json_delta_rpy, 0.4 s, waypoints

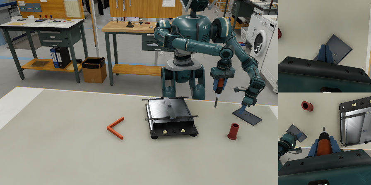R 548 2 255, -3 1 -100, 0 -100 -1, 34. L 519 203 47, -2 -18 -98, -77 63 -10, 2. Base. Camera 1438 -528 822, -84 9 -53, 11 99 -2

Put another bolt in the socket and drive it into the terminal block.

{"right": {"position": {"x": -0.5, "y": -1.2, "z": 1.5}, "rotation": {"roll": -0.1, "pitch": 1.8, "yaw": -0.1}, "grip": 0.00}, "left": {"position": {"x": -4.9, "y": 27.8, "z": -24.7}, "rotation": {"roll": 9.2, "pitch": -0.3, "yaw": -5.0}, "grip": 0.00}}
